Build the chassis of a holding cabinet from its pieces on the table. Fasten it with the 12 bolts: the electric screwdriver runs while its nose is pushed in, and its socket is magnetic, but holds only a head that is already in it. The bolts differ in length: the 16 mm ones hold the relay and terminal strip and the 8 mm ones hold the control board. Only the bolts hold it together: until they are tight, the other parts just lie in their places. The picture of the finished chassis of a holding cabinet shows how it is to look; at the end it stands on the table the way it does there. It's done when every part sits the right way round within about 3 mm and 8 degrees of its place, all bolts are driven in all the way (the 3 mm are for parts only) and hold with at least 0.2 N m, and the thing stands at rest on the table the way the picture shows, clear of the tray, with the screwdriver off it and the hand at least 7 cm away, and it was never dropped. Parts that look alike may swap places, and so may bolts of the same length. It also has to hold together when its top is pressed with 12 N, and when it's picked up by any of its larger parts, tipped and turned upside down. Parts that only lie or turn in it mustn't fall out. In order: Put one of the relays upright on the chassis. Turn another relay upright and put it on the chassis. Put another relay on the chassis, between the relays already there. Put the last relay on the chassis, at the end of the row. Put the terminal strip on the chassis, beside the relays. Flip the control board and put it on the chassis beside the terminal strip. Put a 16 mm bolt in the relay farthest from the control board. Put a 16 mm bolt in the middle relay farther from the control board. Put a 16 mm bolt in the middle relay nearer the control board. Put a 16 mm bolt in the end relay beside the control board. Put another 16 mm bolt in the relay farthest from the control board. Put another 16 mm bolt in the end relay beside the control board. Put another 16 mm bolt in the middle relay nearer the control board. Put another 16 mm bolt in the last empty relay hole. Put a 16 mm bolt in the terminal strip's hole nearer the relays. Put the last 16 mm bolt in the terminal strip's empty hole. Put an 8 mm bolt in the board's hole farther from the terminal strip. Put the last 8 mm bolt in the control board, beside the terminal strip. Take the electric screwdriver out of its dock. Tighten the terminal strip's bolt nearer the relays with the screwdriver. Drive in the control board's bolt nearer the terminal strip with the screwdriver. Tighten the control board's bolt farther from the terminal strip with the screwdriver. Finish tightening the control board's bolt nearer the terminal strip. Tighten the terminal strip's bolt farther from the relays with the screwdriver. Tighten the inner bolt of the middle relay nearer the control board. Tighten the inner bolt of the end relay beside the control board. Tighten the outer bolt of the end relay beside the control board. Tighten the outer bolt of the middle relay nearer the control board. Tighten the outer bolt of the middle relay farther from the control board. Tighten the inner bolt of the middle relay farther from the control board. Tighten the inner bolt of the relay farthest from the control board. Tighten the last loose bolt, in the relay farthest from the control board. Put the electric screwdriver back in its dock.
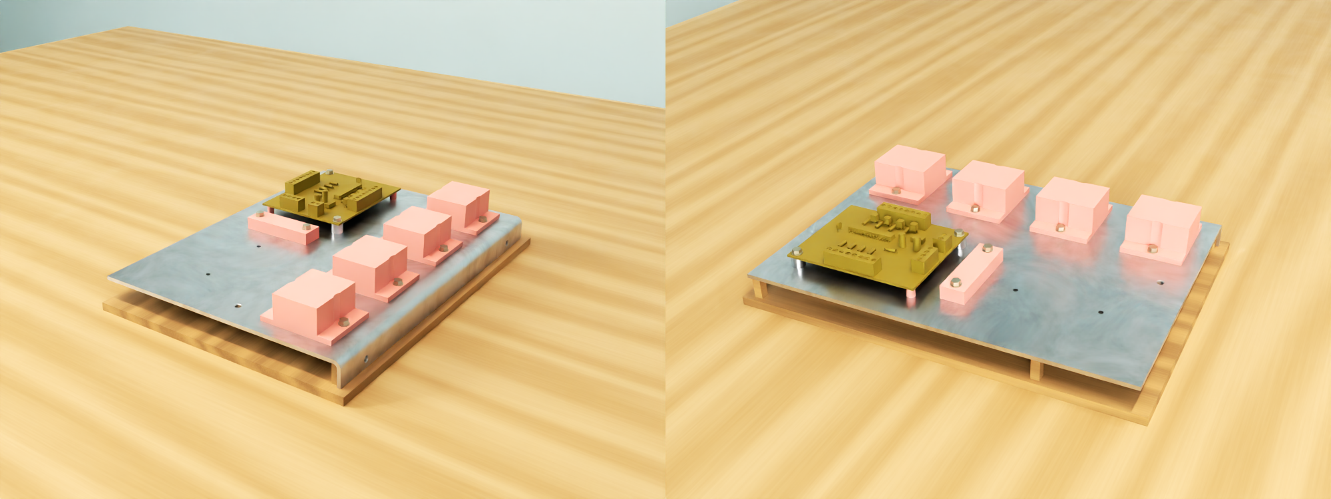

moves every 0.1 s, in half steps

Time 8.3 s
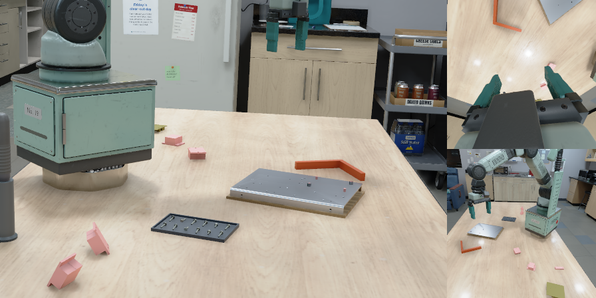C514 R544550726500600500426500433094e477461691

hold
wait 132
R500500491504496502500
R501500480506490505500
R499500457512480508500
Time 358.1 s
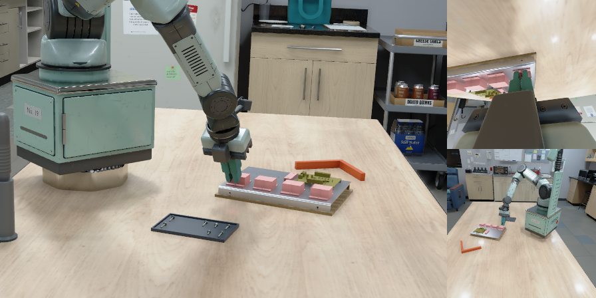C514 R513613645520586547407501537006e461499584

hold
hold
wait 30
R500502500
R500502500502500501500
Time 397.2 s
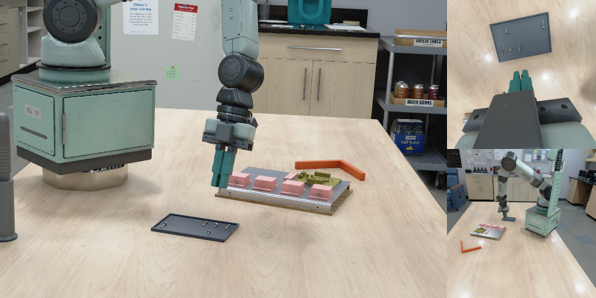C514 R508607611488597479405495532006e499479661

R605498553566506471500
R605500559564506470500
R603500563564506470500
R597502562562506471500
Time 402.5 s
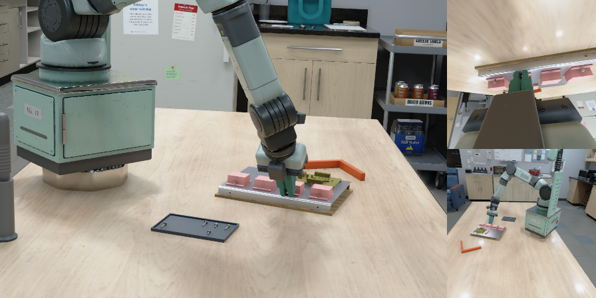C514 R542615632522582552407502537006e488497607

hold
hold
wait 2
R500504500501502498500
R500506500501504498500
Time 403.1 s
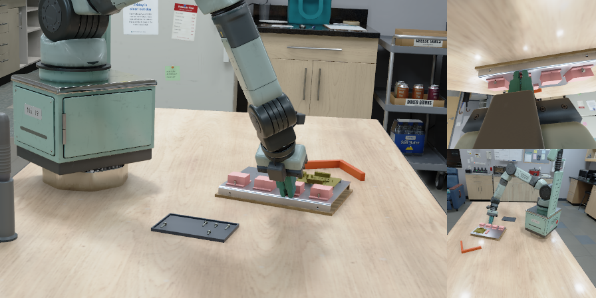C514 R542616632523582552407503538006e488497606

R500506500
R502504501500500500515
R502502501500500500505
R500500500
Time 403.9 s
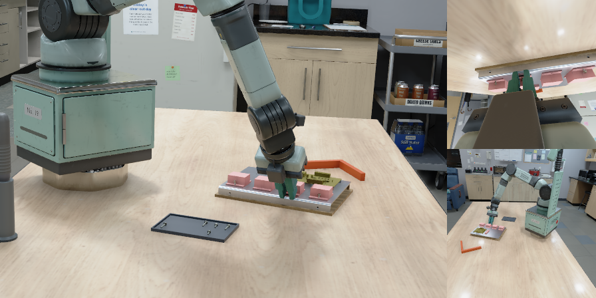C514 R542616632524582552408503538011e487498606

hold
hold
hold
hold
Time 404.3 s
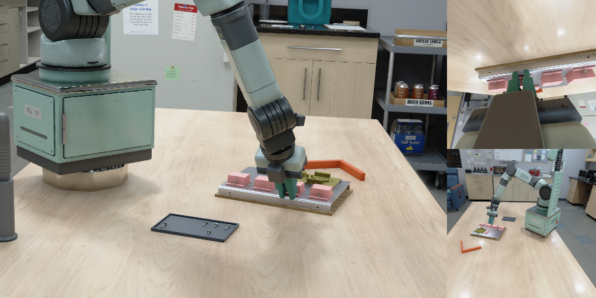C514 R542616632524582552408503538011e487498606

hold
hold
hold
hold
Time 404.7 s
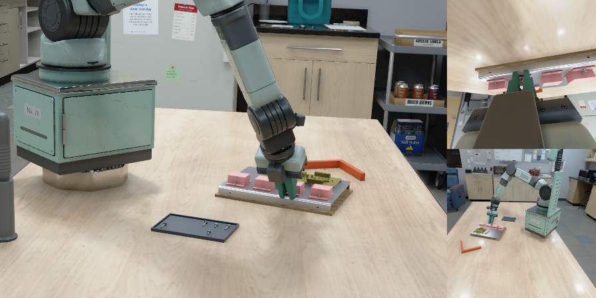C514 R542616632524582552408503538011e487498606

hold
hold
hold
hold
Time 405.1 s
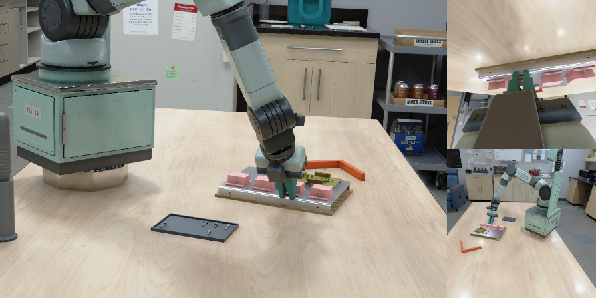C514 R542616632524582552408503538011e487498606

hold
hold
hold
hold
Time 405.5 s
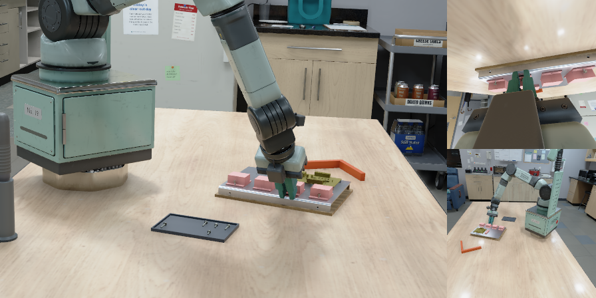C514 R542616632524582552408503538011e487498606

hold
hold
hold
hold
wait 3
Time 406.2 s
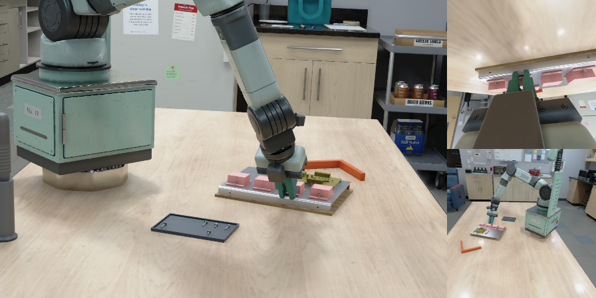C514 R542616632524582552408503538011e487498606

hold
hold
hold
hold
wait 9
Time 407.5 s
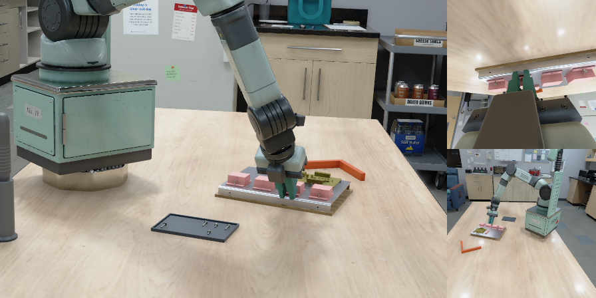C514 R542616632524582552408503538011e487498606

hold
hold
hold
hold
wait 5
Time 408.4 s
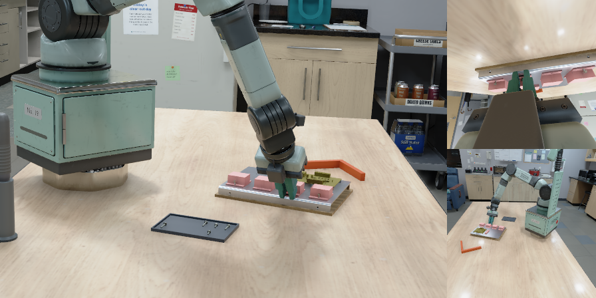C514 R542616632524582552408503538011e487498606

hold
hold
hold
hold
hold
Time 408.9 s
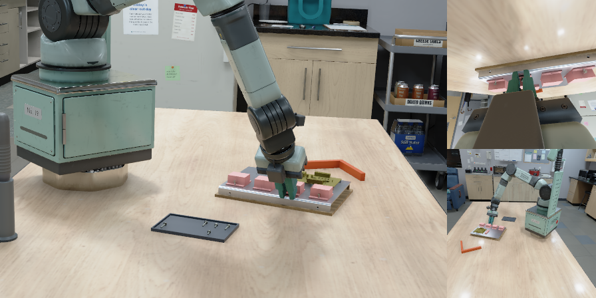C514 R542616632524582552408503538011e487498606

hold
hold
hold
hold
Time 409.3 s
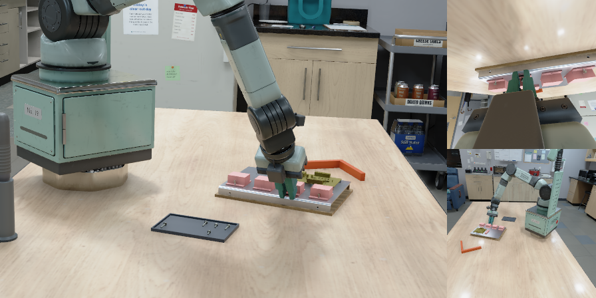C514 R542616632524582552408503538011e487498606

hold
hold
hold
hold
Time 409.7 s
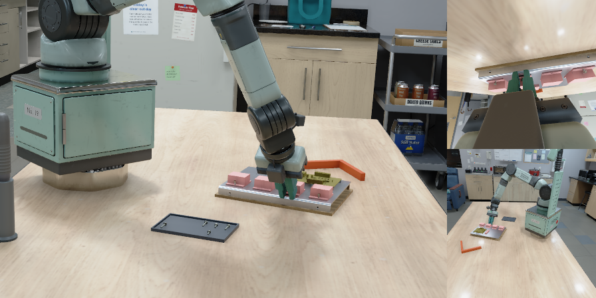C514 R542616632524582552408503538011e487498606

hold
hold
hold
hold
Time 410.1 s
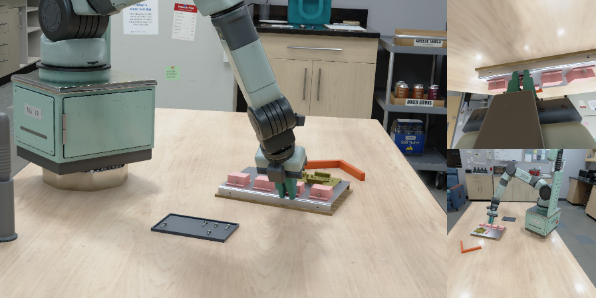C514 R542616632524582552408503538011e487498606

hold
hold
hold
hold
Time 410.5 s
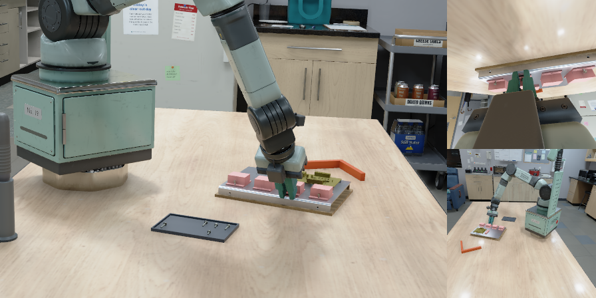C514 R542616632524582552408503538011e487498606

hold
hold
hold
hold
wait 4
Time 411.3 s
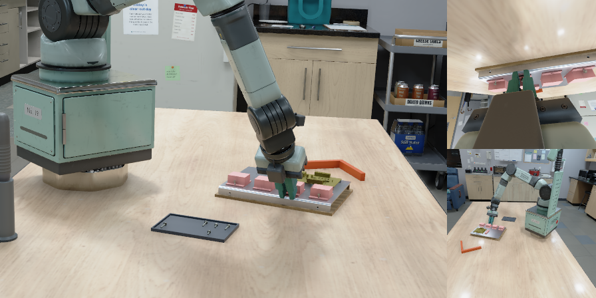C514 R542616632524582552408503538011e487498606

R500496500
R500486500
R495472493502498496500
R482454478505496485500
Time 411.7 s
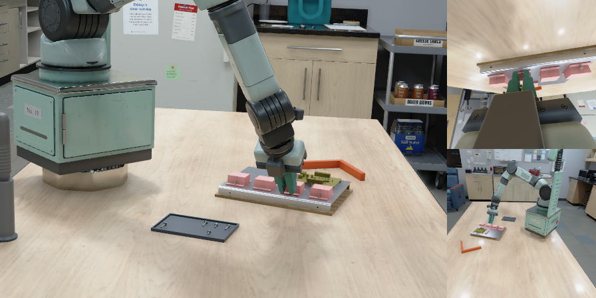C514 R541612631525581553407505537011e486495605

R465452462508494475500
R446464446508492466500
R432482439504494466500
R421492434495498475500
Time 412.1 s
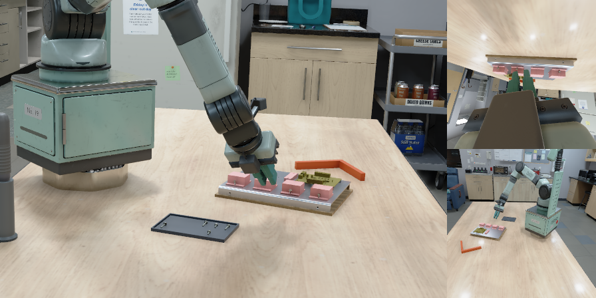C514 R529605619541572556409525534011e465494589

R417496434483502485500
R412498434470504498500
R412502440456506512500
R415502446446510522500
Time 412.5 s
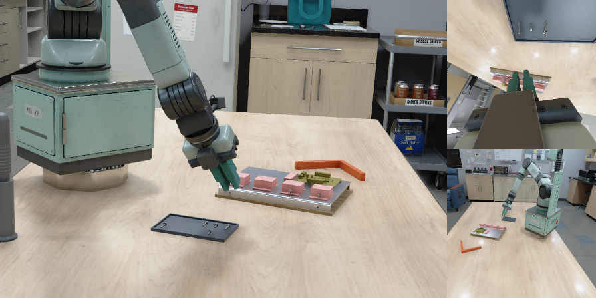C514 R509605606542584534410533529011e447485585

R420502451440512530500
R427502459437510536500
R438500467439510537500e596444599
R445500470440512539500
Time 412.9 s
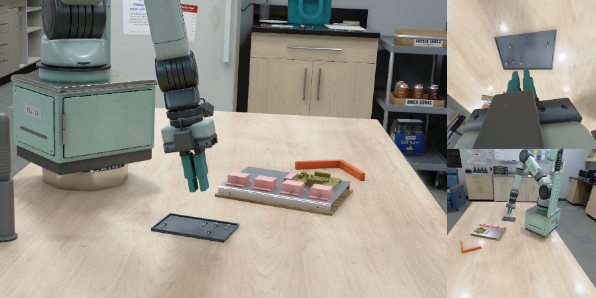C514 R494605597518598489405520524011e459470601

R449504472441512542500e630494619
R454506475441512542500
R456508480444514544500
R463510484451514540500e604564588
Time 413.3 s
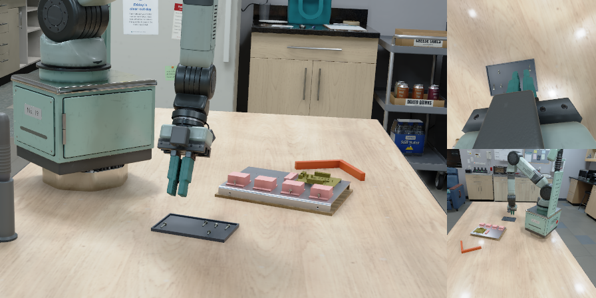C514 R484607592485586451404500529011e485474624

R471516486458512535500
R479522489464510531500
R486526493472508524500
R493526496486504511500
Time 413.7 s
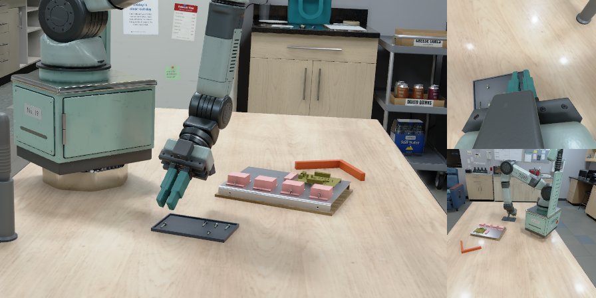C514 R479612590466567435408489537011e500490634

R498522499
R502514501
R502504501500500500500
hold
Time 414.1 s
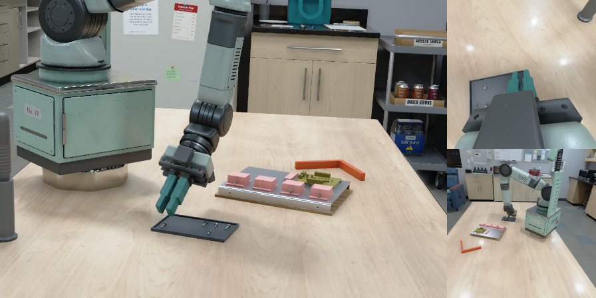C514 R479614590465567434408489537011e502494634

hold
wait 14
R500508500
R500516500
R500520500497500501500
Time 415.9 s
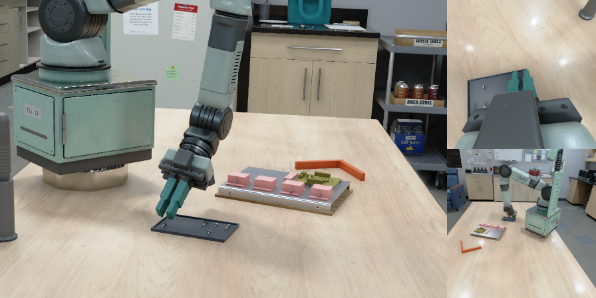C514 R479617590465567434408489537011e503495634

R500522500
R500516500500500500500
R500508500
R500504500
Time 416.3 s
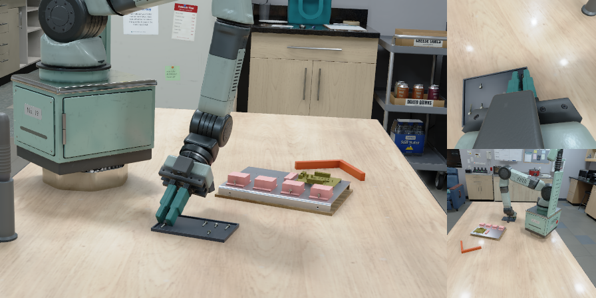C514 R479620590465566434408489537011e504499634

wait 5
R500500500500500500489
R500498500
hold
R500500500
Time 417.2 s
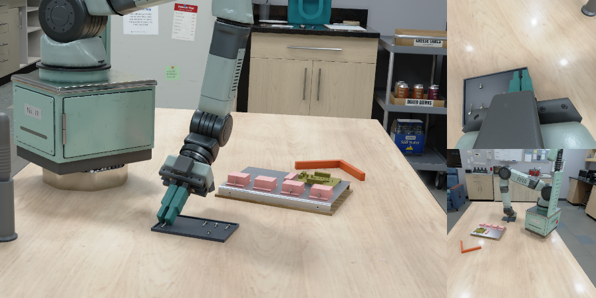C514 R479619590465566434408489537006e504499634

hold
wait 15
R500496500
R502486501
R506472505505500498500
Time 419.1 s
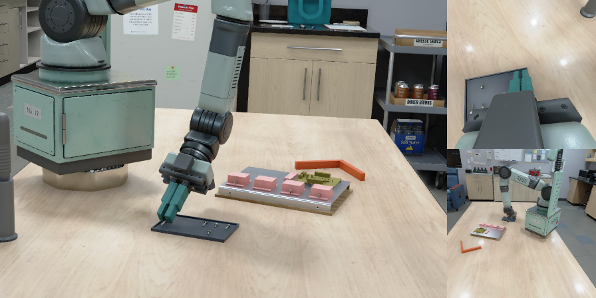C514 R479617590465567434408488537006e504498634

R523456516517500493500
R542452532530500488500
R563460552547500483500
R577474565558500478500
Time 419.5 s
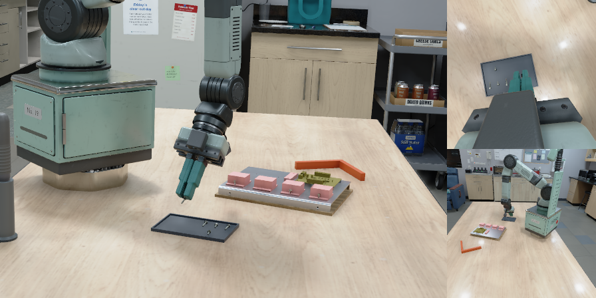C514 R490608599474585455407489534006e493480630

R584484573565502472500
R585494576566502471500
R586496579564502470500
R580498581564504470500
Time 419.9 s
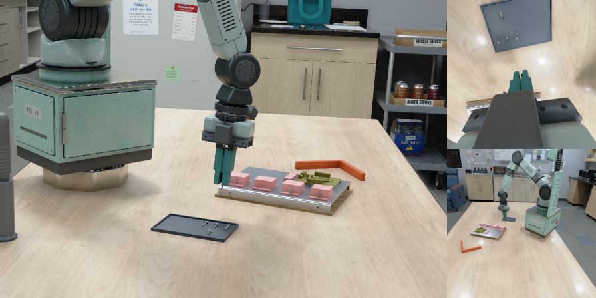C514 R508606616494600500405494531006e476474612

R579500584565506468500
R574504584563508469500
R569506581557508471500
R555510568546508476500
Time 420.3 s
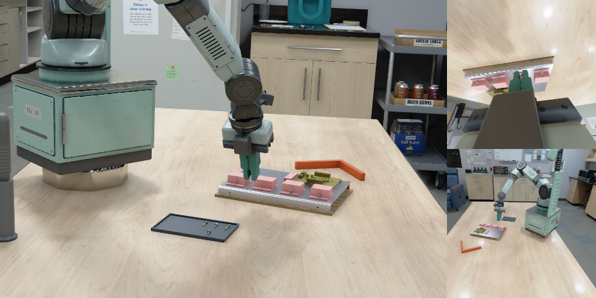C514 R524607633516590541406501535006e463493588

R537518547533506483500
R520524528521504490500
R509526513
R502522505e507516499
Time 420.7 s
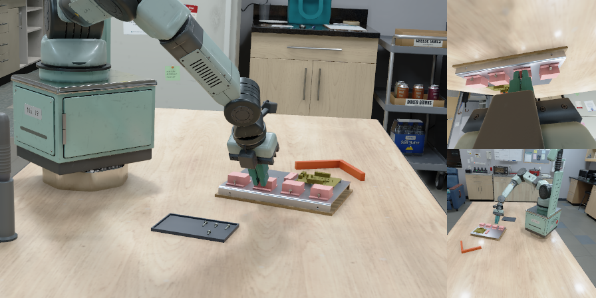C514 R528612638523583551407502537006e460508581

R499514502
R501508498
hold
hold
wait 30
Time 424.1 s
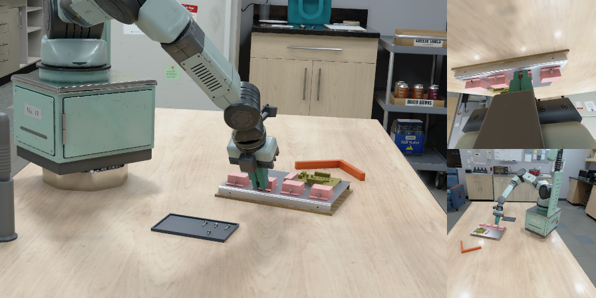C514 R528614638523583551407502537006e461509581

R499500502503500499500
R499502502504502500500
hold
R499504502
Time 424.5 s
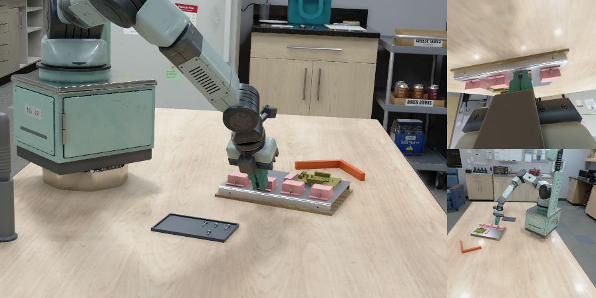C514 R528614638523582553408502538006e460511580

R500506500
R500506500
R500504500
hold
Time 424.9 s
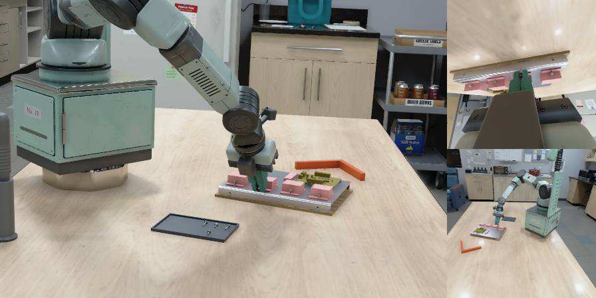C514 R527615638523582553408502538006e460512580

hold
hold
Re482526487
hold
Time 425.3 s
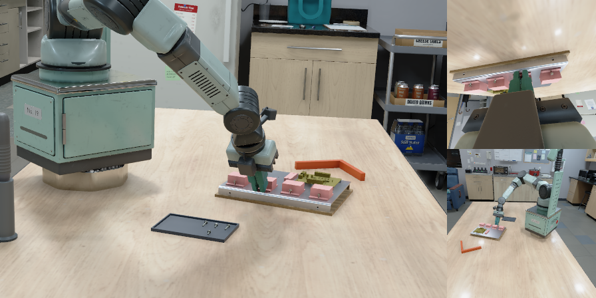C514 R527615638523582553408502538006e459514579

hold
hold
hold
hold
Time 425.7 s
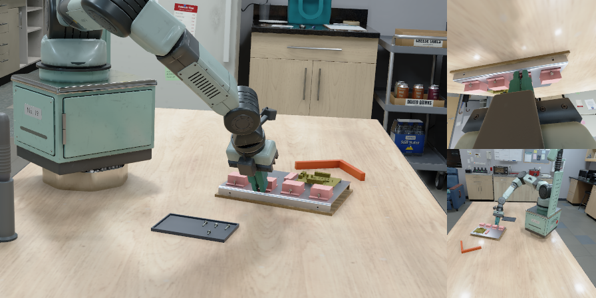C514 R527615638523582553408502538006e458515579

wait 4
R500502500
R500504500
R502506501
R500506500
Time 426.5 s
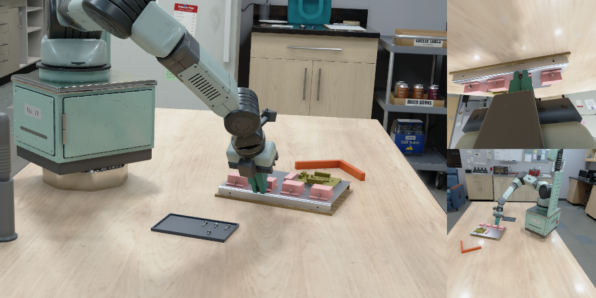C514 R528616638523582553408502538006e458516579

R500504500
R500502500501500498515
R500502500500500500505
R500502500500500500500
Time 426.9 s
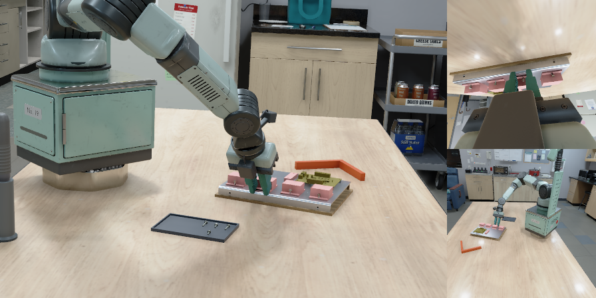C514 R527616638523582553407501538015e458516578

hold
hold
hold
hold
